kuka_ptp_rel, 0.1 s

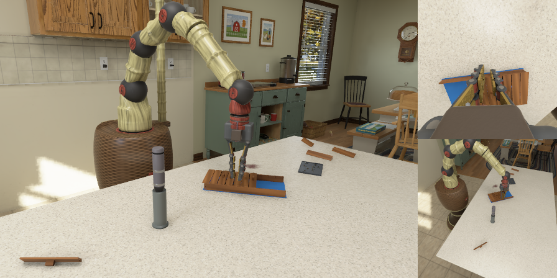R joints -5 25 30 77 0 48 62, 668 53 93, 0 -1 -100, -84 -54 0, 14. Torso joints 154. Base. Camera 1309 -644 474, -72 64 -27, 66 75 2

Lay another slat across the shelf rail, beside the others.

PTP_REL {A1 2.01, A2 1.22, A3 -0.57, A4 -1.39, A5 0.21, A6 0.60, A7 0.34}
GRIP(28.1)
